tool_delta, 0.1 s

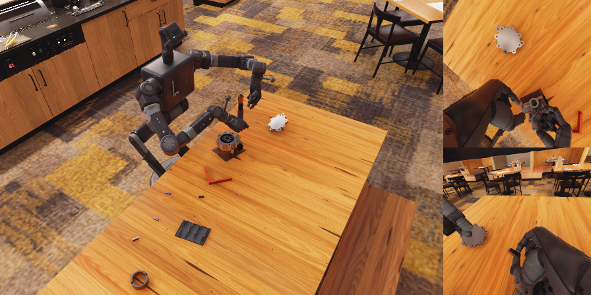R 102 1213 1511, 33 76 55, 82 6 -58, 0, tips 18 35 106, 19 55 108, 6 45 63, -10 43 56, -22 42 51. L 144 1129 1588, -52 62 -59, -42 -78 -46, 9, tips 15 -30 124, 15 -64 125, 6 -44 74, -10 -40 66, -21 -39 60. Base. Camera 1383, -1 67 74, 100 2 0

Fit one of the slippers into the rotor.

R500500500500500500501t500506497i501493496m500499500r500500500l500500500 L505500535503504488499t500500500i500500500m499500500r500500500l500500500
